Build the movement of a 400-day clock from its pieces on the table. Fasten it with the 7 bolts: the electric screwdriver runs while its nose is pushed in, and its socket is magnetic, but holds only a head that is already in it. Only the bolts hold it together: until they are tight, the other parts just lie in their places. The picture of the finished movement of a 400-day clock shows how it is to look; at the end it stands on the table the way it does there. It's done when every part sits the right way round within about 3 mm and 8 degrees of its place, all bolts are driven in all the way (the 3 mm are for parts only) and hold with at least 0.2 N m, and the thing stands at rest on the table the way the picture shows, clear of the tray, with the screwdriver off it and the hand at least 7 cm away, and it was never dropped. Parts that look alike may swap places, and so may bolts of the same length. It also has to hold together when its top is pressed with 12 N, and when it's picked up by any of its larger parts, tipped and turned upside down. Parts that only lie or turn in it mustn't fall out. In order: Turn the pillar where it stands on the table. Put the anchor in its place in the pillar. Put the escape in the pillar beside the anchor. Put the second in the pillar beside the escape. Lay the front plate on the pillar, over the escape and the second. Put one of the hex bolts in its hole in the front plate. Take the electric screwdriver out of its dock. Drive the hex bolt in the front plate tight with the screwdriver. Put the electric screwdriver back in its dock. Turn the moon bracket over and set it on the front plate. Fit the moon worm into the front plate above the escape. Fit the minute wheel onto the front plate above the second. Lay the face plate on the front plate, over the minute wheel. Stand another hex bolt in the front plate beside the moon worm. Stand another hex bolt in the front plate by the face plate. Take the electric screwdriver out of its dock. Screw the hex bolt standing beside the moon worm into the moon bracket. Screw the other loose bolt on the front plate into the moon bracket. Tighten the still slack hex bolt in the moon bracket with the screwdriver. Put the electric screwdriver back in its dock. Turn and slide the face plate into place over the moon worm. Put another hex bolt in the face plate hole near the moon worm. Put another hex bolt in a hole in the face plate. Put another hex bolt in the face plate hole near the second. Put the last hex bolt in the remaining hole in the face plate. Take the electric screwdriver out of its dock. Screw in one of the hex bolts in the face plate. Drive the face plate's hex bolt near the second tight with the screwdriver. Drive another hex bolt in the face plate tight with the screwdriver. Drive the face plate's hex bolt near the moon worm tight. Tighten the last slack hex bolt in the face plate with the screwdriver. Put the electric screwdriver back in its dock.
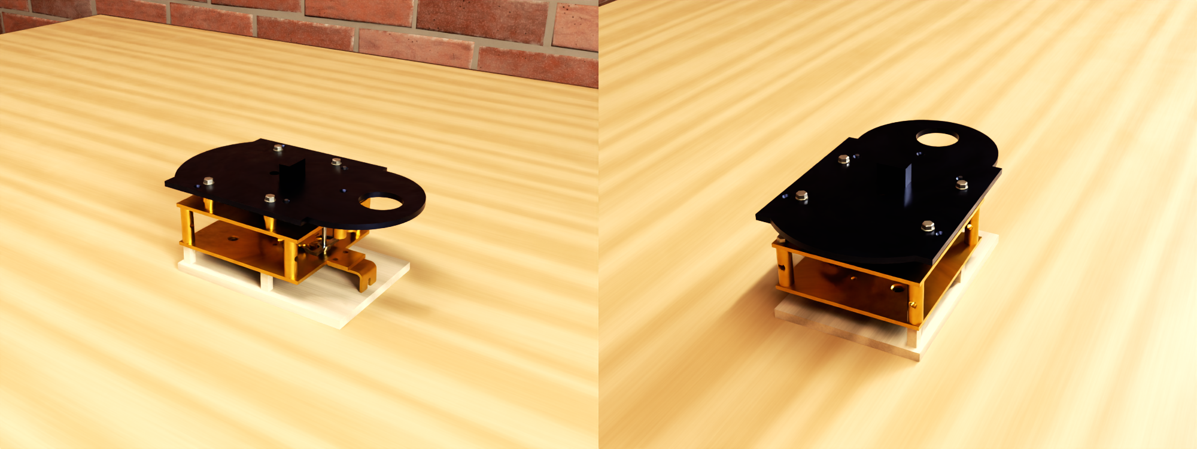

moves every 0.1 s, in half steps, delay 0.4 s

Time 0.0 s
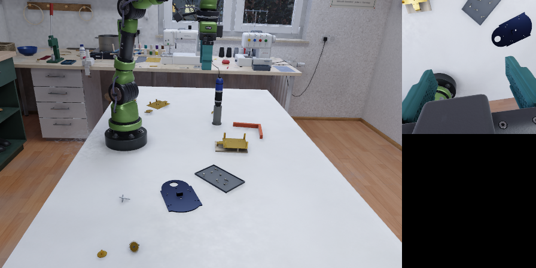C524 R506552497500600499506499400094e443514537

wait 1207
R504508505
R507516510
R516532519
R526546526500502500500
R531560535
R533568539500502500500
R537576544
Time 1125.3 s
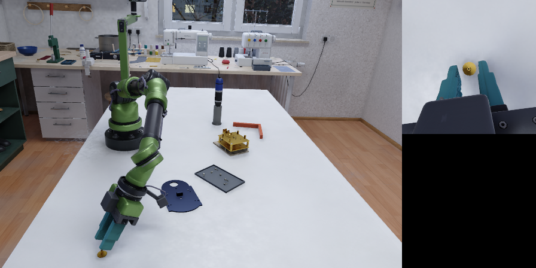C524 R450638392456585472445499584025e469566482

hold
R500500500500500500504
hold
R500500500500500500497
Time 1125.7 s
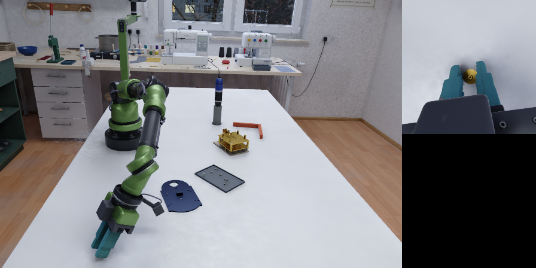C524 R448641391456586472445499584016e468569480

hold
R500500500500500500497
hold
hold
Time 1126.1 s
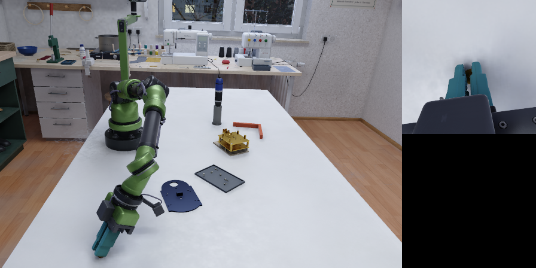C524 R448641391456586472445499584006e468569480

R500500500500500500504
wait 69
R500498500
R500494500
R502484501
R502472504
R510466517500502500500
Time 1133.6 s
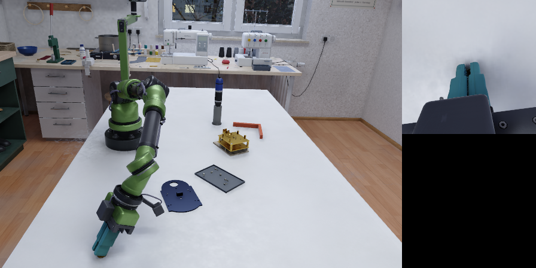C524 R448641391456586472445499584006e468569480

R527466542500506500500
R543470563500508500500
R550476578500508500500
R552482585500508500500e550460571
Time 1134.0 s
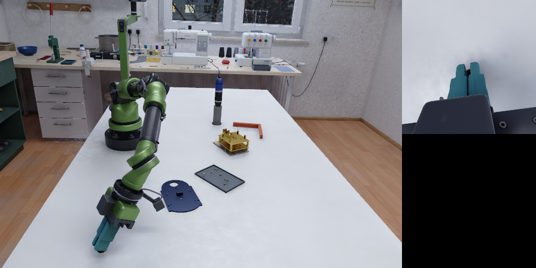C524 R449636392456586473446499584006e469565482

R554488589500510500500
R556494590500510500500
R554496589500510500500
R553496588500510500500
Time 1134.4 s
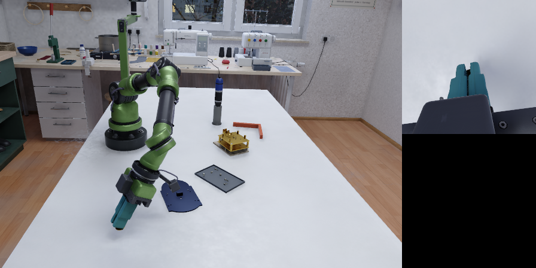C524 R459630408455586474450500587006e479555496

R553498588500510500500
R554498586500510500500
R555498587500510500500
R555498587499510502500
